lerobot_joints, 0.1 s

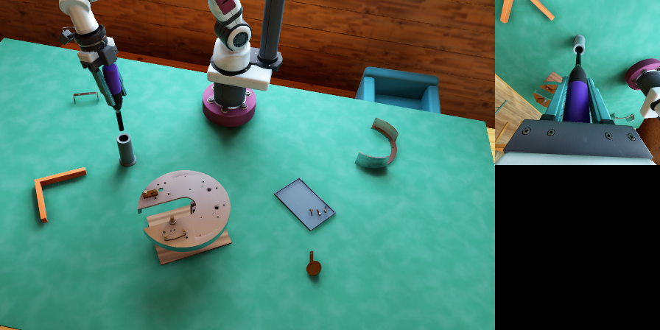R joints 49 18 94 -12 90 -150, 283 -233 250, 10 26 -96, -94 34 -1, 34. Camera 1067 175 1042, -63 -6 -77, -18 98 7
{"j1.pos": 48.7, "j2.pos": 18.5, "j3.pos": 94.5, "j4.pos": -11.9, "j5.pos": 89.8, "j6.pos": -149.9, "grip.pos": 43}

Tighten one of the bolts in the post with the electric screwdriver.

{"j1.pos": 48.7, "j2.pos": 18.3, "j3.pos": 94.3, "j4.pos": -12.1, "j5.pos": 90.1, "j6.pos": -149.8, "grip.pos": 0}
